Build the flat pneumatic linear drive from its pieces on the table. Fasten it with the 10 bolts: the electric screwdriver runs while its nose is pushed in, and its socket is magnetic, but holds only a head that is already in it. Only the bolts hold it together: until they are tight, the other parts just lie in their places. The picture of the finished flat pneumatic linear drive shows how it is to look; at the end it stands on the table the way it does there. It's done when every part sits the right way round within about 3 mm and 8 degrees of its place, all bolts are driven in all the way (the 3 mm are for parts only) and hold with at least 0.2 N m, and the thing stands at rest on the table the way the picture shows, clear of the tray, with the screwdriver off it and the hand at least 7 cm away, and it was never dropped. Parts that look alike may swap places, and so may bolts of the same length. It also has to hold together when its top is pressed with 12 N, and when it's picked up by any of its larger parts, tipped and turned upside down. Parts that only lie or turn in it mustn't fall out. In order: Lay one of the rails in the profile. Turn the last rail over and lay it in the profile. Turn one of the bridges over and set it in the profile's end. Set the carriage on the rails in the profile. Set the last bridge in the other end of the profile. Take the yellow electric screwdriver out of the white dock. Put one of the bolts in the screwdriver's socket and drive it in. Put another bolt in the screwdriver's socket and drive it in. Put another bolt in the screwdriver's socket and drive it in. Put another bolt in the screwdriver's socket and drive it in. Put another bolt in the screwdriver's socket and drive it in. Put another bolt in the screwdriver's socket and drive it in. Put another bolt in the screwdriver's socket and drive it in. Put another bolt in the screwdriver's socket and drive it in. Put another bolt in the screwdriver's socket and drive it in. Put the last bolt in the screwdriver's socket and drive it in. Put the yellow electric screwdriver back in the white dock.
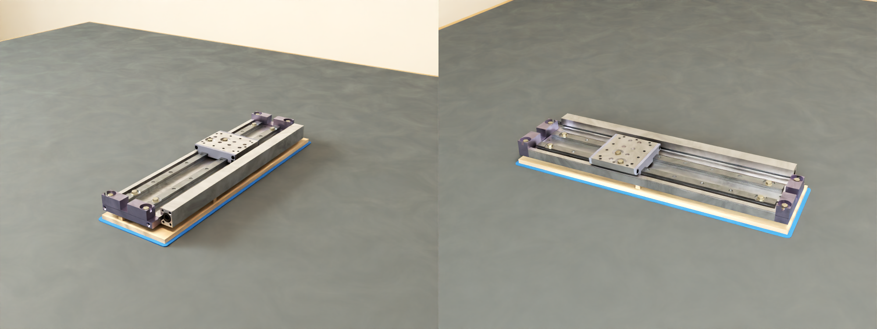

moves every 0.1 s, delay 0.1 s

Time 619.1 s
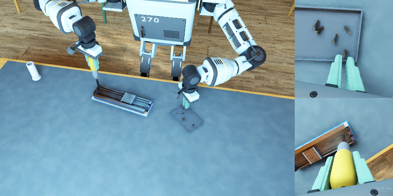C550 R432699465501600501419500559034e377641519 L543746444500600500455500589009e616690471

hold
hold
hold
hold
hold
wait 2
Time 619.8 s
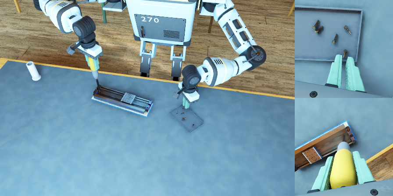C550 R432699465501600501419500559034e377641519 L543746444500600500455500589009e616690471

hold
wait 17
L500500500500500500491
R501501499 L498501499
R501504499 L494502498
R501505499 L492503498500499500500
